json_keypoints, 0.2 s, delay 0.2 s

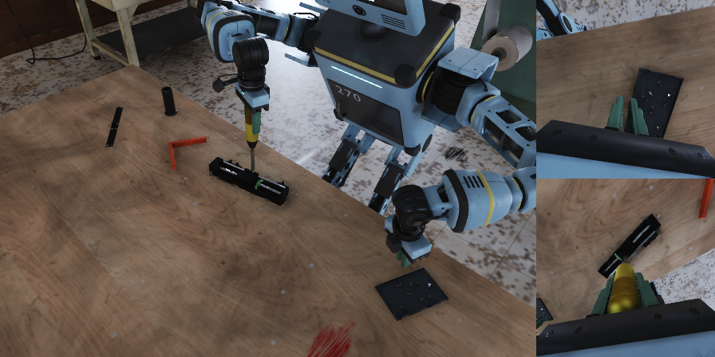R 471 -120 235, 0 0 -100, -34 -94 0, 35. L 434 371 57, -16 7 -98, 41 91 0, 10. Base. Camera 1092 535 879, -53 -50 -68, -70 72 1
{"right": {"points": [471.1, -120.3, 354.6, 480.3, -94.0, 234.6, 461.3, -145.8, 234.5]}, "left": {"points": [453.3, 361.6, 174.7, 440.0, 384.4, 56.7, 427.6, 356.7, 56.6]}, "base": [0.0, 0.0, 0.000]}

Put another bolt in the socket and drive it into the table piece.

{"right": {"points": [470.8, -120.2, 356.0, 478.3, -98.7, 236.0, 462.8, -141.0, 235.9]}, "left": {"points": [436.4, 399.9, 173.3, 430.6, 415.4, 53.4, 429.7, 385.0, 53.4]}}
